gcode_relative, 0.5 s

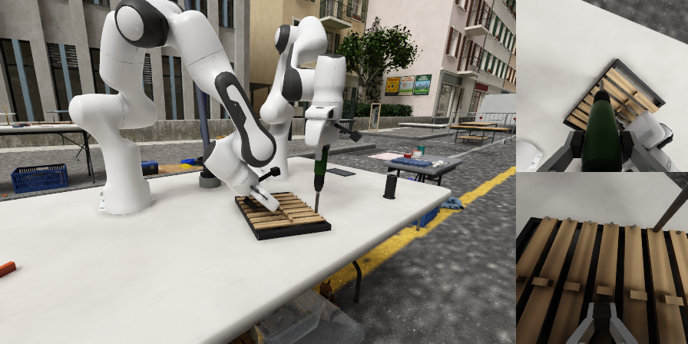R 417 6 40, 18 70 -69, 97 -25 1, 0. L 540 103 218, -1 0 -100, 31 -95 0, 38. Camera 1008 -524 355, -76 61 -25, 62 78 2

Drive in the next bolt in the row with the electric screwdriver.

T2 G91 G1 X0.0 Y0.0 Z0.0 A0.0 B0.0 C0.0 S27.7
